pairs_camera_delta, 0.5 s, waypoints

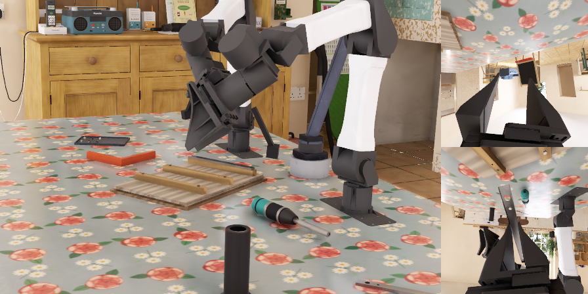R -20 -51 1630, 30 75 -59, 82 12 56, 14. L -45 -3 1341, -81 54 22, -28 -2 -96, 53. Camera 473, 2 -97 -22

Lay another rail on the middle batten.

R: position x=-21 y=+34 z=+32 rotation rx=+13.9 ry=-2.7 rz=+8.1 grip=-10 | L: position x=+46 y=+58 z=-78 rotation rx=-3.9 ry=-5.0 rz=-12.5 grip=-1
